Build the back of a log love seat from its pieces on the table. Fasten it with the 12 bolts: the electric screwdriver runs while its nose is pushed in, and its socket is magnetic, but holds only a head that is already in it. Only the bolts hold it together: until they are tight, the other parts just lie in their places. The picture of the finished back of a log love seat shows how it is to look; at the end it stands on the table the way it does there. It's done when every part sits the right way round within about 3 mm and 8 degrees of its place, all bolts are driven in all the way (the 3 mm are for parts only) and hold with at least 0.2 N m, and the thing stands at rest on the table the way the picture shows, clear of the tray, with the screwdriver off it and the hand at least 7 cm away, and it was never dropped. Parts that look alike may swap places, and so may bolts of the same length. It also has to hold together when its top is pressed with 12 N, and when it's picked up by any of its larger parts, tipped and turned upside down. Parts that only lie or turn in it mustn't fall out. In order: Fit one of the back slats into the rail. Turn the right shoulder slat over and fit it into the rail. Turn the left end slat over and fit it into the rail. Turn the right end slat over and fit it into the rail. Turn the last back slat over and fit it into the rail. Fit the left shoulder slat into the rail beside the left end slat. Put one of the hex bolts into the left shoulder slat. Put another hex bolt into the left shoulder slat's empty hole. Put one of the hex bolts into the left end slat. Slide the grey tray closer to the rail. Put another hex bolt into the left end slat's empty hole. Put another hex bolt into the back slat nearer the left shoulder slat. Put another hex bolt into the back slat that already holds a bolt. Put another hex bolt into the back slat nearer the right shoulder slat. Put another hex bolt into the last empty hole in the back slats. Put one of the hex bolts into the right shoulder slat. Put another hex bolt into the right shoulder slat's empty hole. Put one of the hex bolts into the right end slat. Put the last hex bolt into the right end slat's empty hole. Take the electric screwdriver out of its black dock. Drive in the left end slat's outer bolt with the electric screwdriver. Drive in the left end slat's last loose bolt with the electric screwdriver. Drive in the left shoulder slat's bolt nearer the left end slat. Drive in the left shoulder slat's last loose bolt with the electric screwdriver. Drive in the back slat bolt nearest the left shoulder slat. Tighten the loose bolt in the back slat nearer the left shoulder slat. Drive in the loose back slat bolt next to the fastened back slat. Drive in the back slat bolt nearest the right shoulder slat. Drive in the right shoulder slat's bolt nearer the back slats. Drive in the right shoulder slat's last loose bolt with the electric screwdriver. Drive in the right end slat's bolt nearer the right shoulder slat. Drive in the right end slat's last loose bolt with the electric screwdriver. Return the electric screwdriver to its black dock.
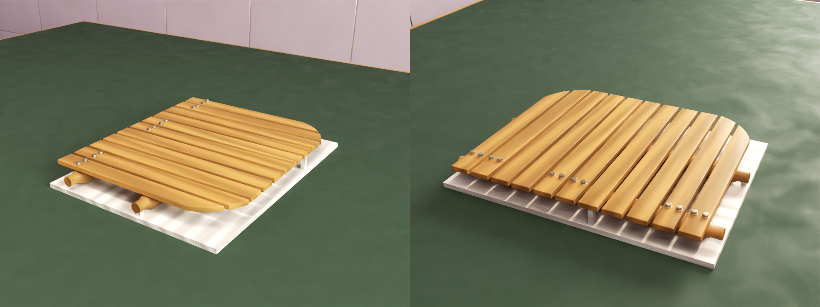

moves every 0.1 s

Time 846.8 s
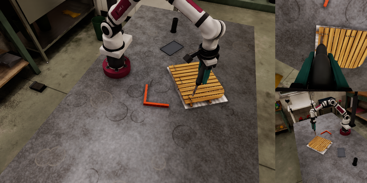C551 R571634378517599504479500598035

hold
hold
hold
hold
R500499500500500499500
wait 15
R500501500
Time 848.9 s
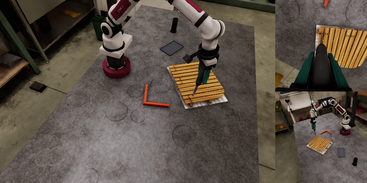C551 R571634378518598503479500598035

R499504500
R499508500
R498512500
R498512501
R499509501
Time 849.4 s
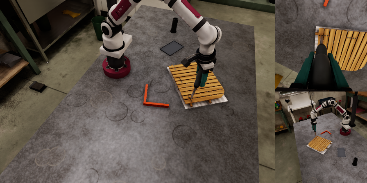C551 R571640379518598504479500598035

R500506501
R500504500
R499503500
R499503500
hold
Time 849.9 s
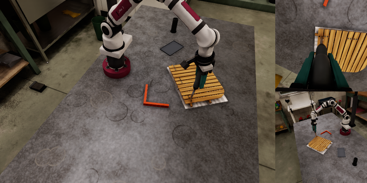C551 R570642379518598504479500598035

R499501499
R499502499
R499503498
hold
R499503499
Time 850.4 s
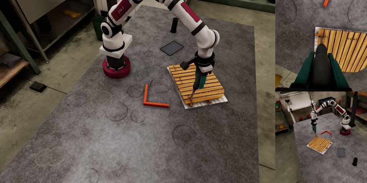C551 R570642378518598504479499598035

hold
R500504500
hold
R500503500
R500503500
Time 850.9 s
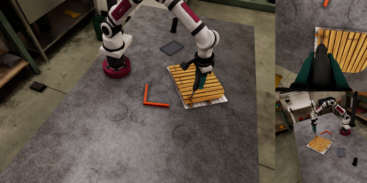C551 R570643378518598504479500598035

R500504500
hold
hold
R500504500
hold
